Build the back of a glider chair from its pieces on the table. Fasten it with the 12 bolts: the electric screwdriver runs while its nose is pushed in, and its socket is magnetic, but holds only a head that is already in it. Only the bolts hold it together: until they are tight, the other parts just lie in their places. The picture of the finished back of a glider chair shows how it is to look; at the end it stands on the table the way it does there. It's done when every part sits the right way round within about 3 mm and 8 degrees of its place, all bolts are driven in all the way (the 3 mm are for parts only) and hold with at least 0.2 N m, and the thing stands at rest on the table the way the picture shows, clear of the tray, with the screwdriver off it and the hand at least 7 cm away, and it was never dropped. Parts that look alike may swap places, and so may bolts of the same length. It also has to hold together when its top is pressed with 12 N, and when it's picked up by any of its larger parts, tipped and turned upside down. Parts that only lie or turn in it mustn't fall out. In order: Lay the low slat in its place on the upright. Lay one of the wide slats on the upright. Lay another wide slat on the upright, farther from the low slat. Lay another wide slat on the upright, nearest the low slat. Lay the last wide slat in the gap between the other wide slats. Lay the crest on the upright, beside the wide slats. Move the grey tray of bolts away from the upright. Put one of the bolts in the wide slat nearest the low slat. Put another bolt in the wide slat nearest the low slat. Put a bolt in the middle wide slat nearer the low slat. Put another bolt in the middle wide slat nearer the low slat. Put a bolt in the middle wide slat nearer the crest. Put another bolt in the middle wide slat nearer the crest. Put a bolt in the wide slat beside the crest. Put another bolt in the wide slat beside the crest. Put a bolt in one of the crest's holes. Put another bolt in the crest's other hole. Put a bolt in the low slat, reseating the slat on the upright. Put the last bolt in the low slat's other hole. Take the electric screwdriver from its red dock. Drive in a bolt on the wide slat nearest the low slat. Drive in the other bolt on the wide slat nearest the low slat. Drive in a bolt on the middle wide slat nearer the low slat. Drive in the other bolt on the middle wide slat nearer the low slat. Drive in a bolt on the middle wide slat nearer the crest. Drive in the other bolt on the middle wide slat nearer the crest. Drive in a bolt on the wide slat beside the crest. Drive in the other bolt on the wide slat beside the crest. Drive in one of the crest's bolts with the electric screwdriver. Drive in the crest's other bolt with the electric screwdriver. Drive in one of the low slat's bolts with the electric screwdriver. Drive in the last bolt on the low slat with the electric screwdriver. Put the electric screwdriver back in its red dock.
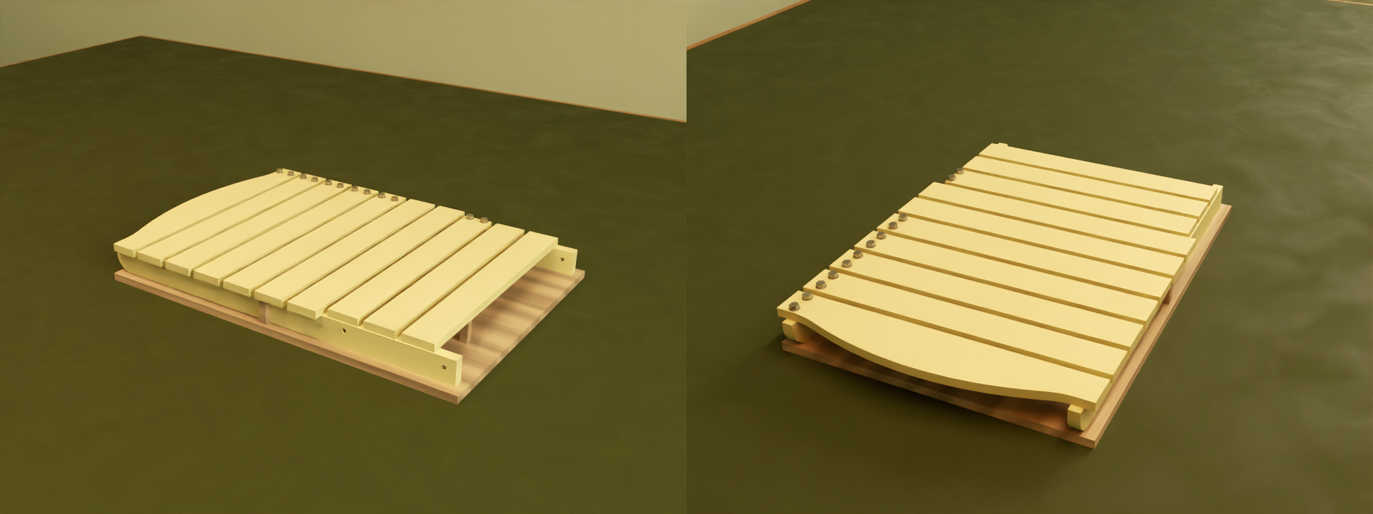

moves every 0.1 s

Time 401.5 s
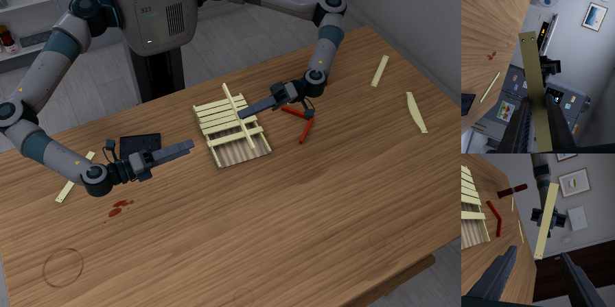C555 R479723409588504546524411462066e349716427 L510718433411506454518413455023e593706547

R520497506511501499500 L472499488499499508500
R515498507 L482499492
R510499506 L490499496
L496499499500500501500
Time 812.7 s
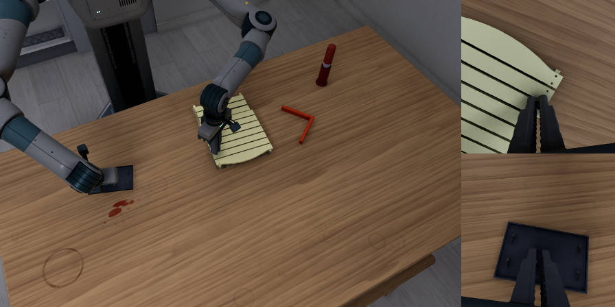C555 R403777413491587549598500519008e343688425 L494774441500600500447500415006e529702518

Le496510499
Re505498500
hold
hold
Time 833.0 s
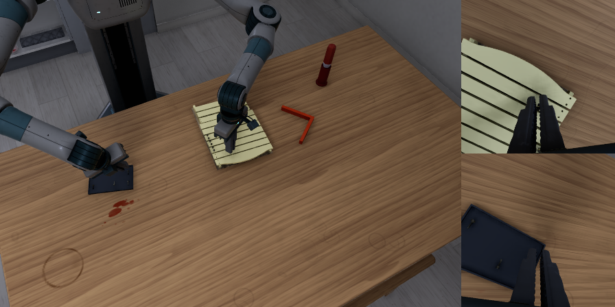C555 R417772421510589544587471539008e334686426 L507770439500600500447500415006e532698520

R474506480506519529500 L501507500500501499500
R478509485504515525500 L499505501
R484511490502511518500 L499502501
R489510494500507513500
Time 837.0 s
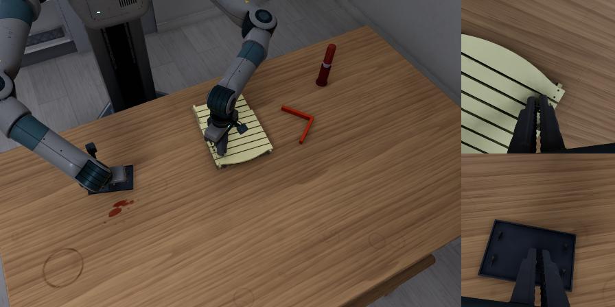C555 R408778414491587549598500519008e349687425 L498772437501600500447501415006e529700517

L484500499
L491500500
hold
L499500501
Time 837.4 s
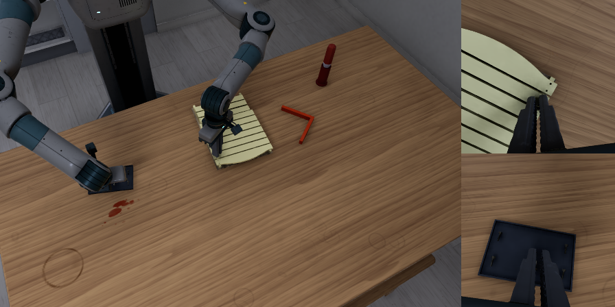C555 R408778415491587549598500519008e349687425 L495772437501600500447501415006e527700516

L500501500
L500501500
L500501501
L501501502
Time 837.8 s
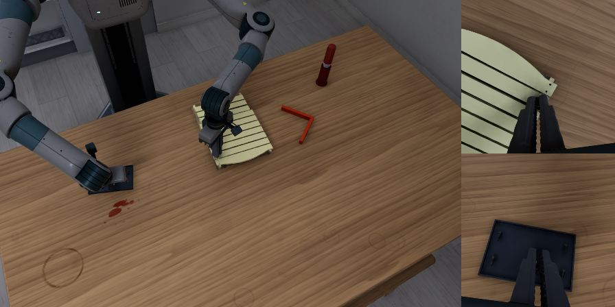C555 R408778414491587549598500519008e349687425 L495773437501600501447501415006e527701516

L500501502
L500501502
L499501502
hold
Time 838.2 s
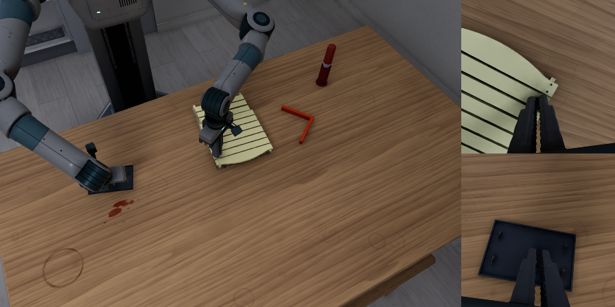C555 R408778414491587549598500519008e349687425 L495774437501600500447501415006e527701516

L499500501
L500500500
hold
L500500501
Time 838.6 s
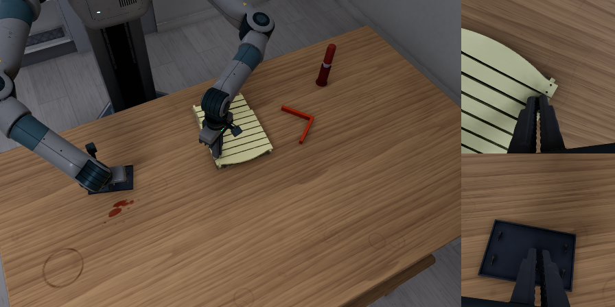C555 R408778414491587549598500519008e349687425 L495774437501600501447501415006e527701516

L500500501
hold
L500501501
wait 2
L500500501
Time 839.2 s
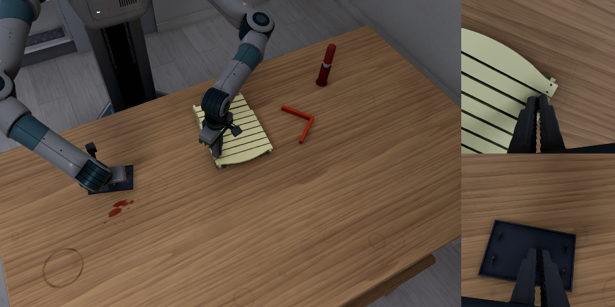C555 R408778415491587549598500519008e349687425 L495774437501600501447501415006e527701516

hold
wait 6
Le497507500
hold
hold
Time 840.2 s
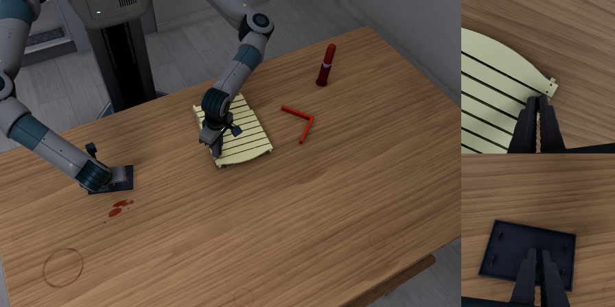C555 R408778414491587549598500519008e349687425 L495774437501600501447501415006e527703516

hold
hold
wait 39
L500501501500500500506
hold
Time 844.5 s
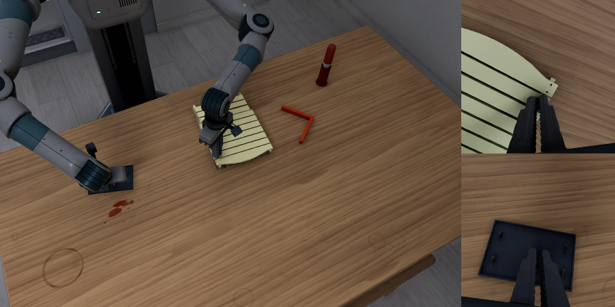C555 R408778415491587549598500519008e349687425 L495774437501600501447501415013e527703516

R499501501500501500500 L500500501
R499503501500502500500
R499505502500503500500
R500505502 L500497501
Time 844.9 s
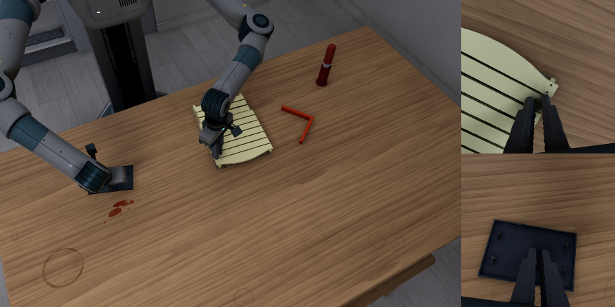C555 R408779415492587549599500517008e348688425 L495775437501600501447501415012e526703516

R500505502 L500496501
R500504502 L500494501
L500491501
R500501501 L497487502500498500500
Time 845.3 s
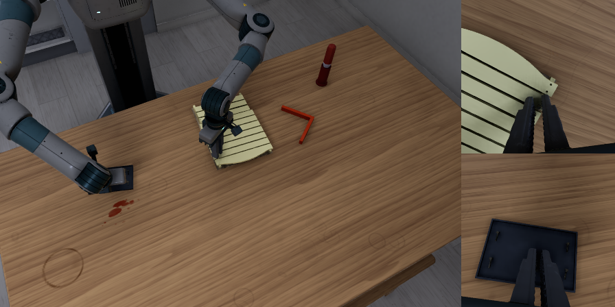C555 R408780415492587549599500516008e348689425 L495773437501600501447501415012e527702516

R500500501499500500497 L491484504500495500524
L483481507500490500500
L475478510500485500500
R500500501500500500497 L465475514500480500500
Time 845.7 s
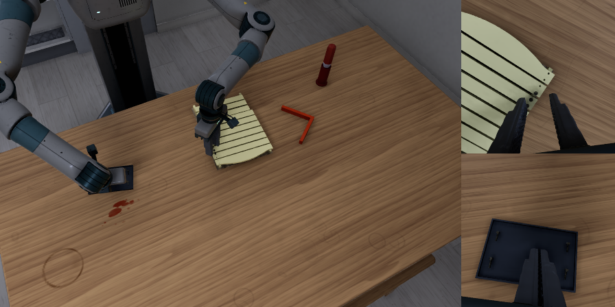C555 R408780415492587549599500516002e348688425 L490767439501600500456501410036e527700516

L457474517500475500500
R499499501 L452475519500472500500
R499497501 L451476519500471500500
R500494502 L454481518500474501500
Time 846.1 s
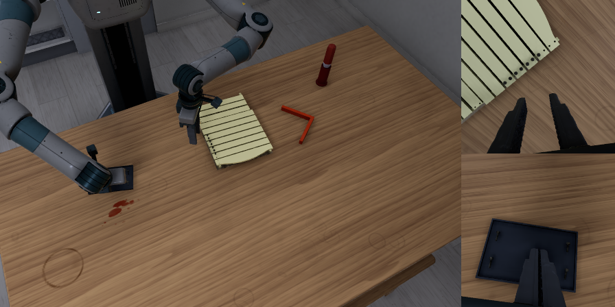C555 R408780415492587549599500516002e348688425 L474758445501600500488500401036e524700513

R501490503500500499500 L461487515501478501500
R504487505499498496500 L470494512501483501500
R508485507499495492500 L479499508501488500500
R513486510498490486500 L488503505500493500500
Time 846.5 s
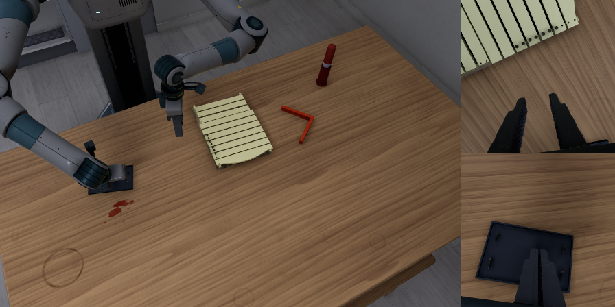C555 R409777416495588548598496519002e345686425 L462755449501600500511500401036e520702509

R517488514497487480500 L494505503
R522490518495483475500 L498505502
R526492522493480470500
R529493524490478468500
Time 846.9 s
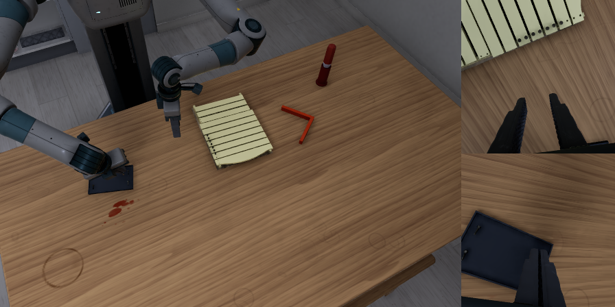C555 R417773421511590543587471539002e336686425 L461757449501600500514500401036e519703509

R530493525488478468500 L501499501
R530492525486478468500
R530492525484478469500
R530492524482478469500
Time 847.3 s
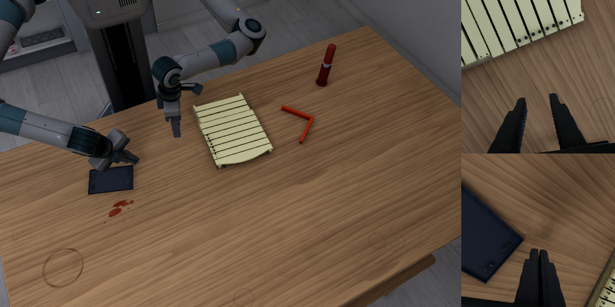C555 R427771430535587534557451567002e325690428 L461757449501600500514500401036e519703509

R530492524480479470500 L500499501
R530492524478479472500e484514507
R529491524476480473500
R530491524475481474500
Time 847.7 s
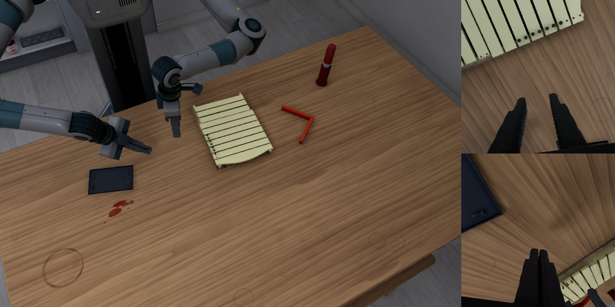C555 R438769438556579524519459589002e318695430 L461757449501600500513500401036e519703509

R530492523474483475500
R530492522475485478500
R530492520478488482500
R528494516483491486500
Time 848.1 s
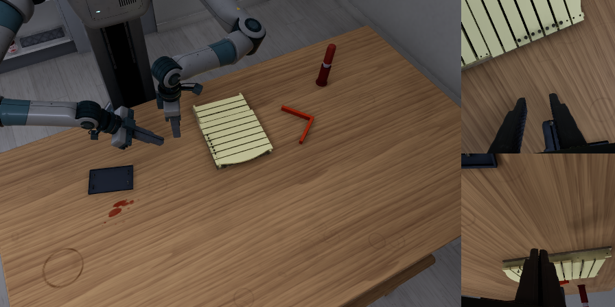C555 R449766445573567514493487599002e317702432 L461757449501600500513500401036e519703509

R525496512488494491500e514515501
R521497508493497494500
R516498505
R510500503
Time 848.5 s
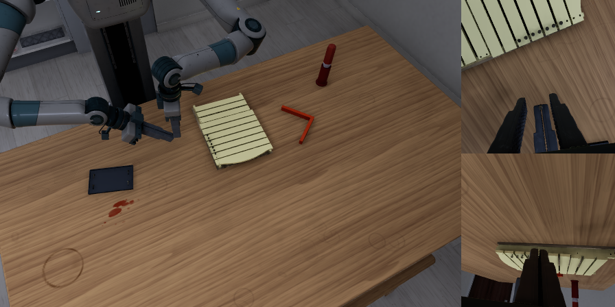C555 R457765448578562511487499599002e321706433 L461757449501600500513500401036e519703509

R504500502499500500500
hold
hold
hold
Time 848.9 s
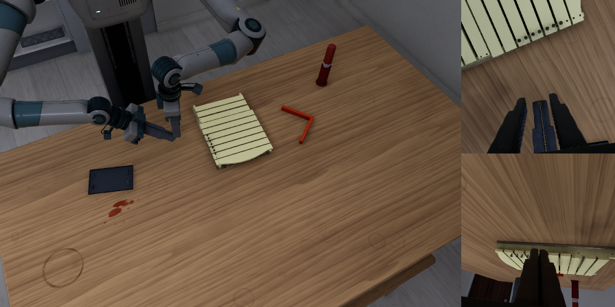C555 R458765448578562510487500599002e322707433 L461757449501600500513500401036e519703509

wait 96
L500500501500500500493
L500501501
L500504501500500500493
L499506500
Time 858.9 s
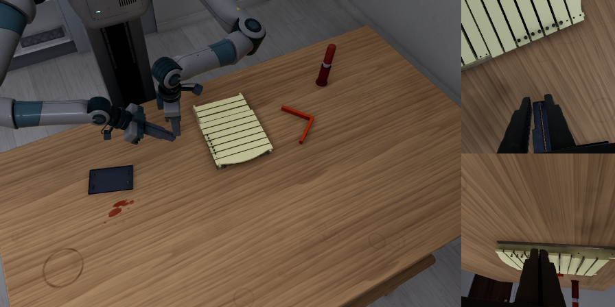C555 R458765448578562510487500599002e322707433 L461758449501600500513500401022e519703509

L499507500500500500492
L499507500
L500506500
L501504501
